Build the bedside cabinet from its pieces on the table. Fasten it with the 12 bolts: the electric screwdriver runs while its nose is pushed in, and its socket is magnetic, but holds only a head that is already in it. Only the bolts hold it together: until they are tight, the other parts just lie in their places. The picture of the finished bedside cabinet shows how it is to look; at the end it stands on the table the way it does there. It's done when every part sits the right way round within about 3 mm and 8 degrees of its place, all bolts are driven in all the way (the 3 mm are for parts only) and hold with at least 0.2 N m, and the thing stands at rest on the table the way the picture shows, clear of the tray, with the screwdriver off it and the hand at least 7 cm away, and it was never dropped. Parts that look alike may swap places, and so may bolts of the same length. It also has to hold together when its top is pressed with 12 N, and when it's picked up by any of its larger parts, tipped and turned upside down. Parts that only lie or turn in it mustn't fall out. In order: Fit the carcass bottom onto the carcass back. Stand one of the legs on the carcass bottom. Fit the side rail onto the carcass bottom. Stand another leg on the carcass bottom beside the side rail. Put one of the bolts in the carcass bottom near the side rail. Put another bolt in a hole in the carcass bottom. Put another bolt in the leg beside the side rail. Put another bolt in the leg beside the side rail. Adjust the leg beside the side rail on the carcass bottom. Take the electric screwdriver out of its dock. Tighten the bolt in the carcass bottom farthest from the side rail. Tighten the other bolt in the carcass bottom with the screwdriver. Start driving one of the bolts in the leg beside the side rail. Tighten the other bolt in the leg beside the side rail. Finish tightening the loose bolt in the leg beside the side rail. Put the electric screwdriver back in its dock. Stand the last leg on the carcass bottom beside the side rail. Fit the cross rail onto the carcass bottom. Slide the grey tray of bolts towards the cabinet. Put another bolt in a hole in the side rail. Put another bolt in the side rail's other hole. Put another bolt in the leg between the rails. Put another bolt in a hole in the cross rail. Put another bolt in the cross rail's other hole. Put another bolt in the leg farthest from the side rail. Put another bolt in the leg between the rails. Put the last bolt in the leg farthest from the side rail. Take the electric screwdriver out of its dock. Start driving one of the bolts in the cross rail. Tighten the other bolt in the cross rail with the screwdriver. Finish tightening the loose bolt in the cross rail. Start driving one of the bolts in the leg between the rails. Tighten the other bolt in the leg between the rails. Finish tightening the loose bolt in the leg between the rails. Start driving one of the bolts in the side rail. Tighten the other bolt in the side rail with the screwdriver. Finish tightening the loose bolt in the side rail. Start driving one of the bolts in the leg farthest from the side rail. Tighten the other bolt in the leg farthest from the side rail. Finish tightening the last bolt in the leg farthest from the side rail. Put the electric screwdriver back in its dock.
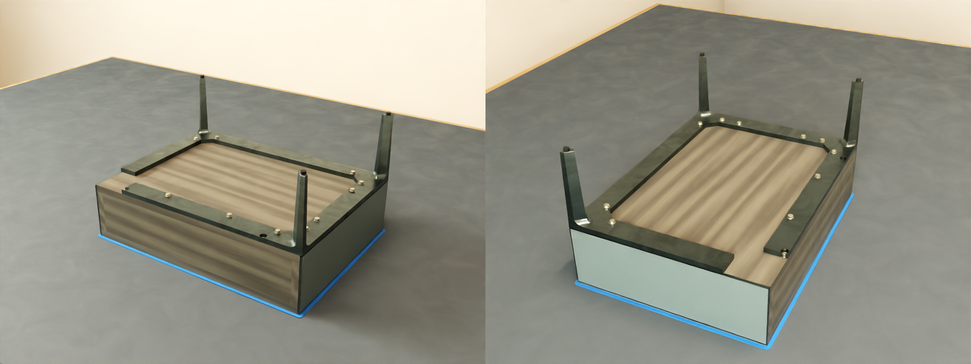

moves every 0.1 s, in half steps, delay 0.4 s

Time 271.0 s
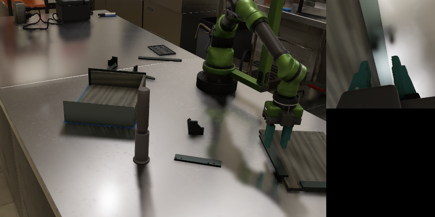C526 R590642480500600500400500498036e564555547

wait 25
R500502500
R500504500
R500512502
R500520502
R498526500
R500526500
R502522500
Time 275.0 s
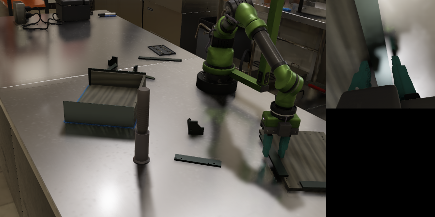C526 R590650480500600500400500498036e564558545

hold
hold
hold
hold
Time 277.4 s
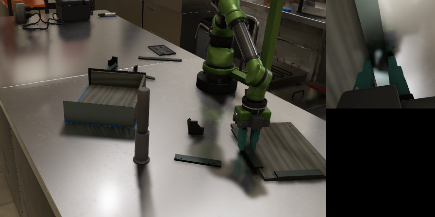C526 R571650489501600500401501484025e552550552

R459500518502488500500
R469500513
R480500509500494500500
hold
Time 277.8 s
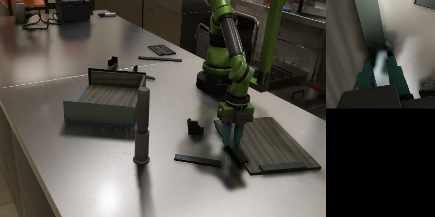C526 R560650494500600499403500478025e546547556

hold
R498500500
hold
hold
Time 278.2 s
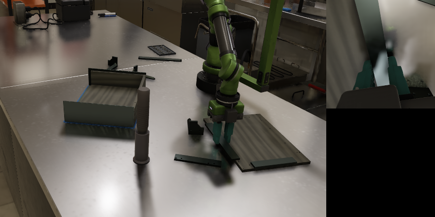C526 R554650497500600500404500473025e543546558

R498500500
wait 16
R498494500499498504500
R500488500499500508500
R502474500496500514500
R504464503495500519500
R508450501492500523500
R512444502492500527500
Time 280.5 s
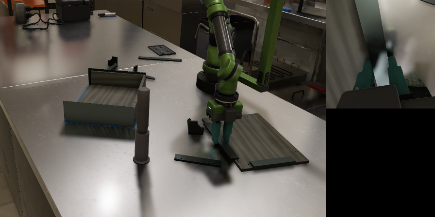C526 R554650497500600500404500472025e543546559

R516440501491498529500
R518442503491500529500
R522444503492500527500
R525446506494500527500
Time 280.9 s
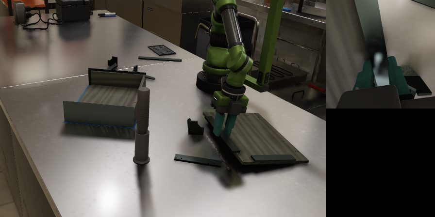C526 R554642497486599496405486473025e550540562

R529446509494500527500e526488514
R531448511494500527500e515494510
R533450511494500527500e512498504
R535454510494500527500e514502498
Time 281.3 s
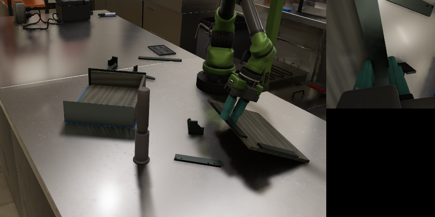C526 R558630498465593490411463475025e561535567

R537458510494500527500e515506492
R539460510494500527500e518508489
R535462510492500527500e520508489
R525464506494500525500
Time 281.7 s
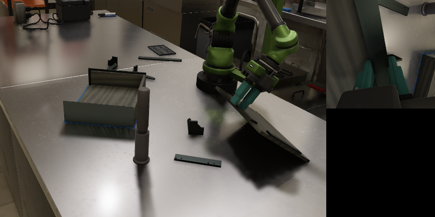C526 R564619500445582484421443478025e566533570

R506466501495498521500e513504496
R488470496495498515500
R469478491496500512500e484500497
R454482486499502508500e472502496
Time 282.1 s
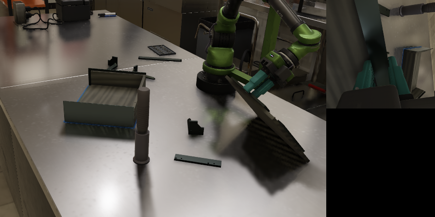C526 R572610503429567480435426482025e570534567

R444488485499502504500
R440492482500500502500e467498501
R436496484
R436498484
